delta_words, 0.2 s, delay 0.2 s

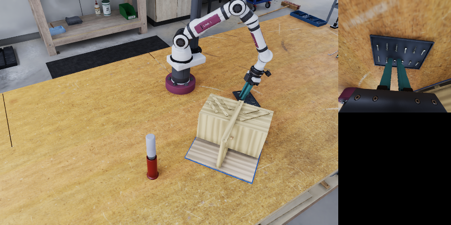R 401 863 1092, -27 96 -6, 23 0 -97, 13. Camera 880, 1 67 74, 100 -1 0

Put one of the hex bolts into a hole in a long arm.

R down 1 close 13
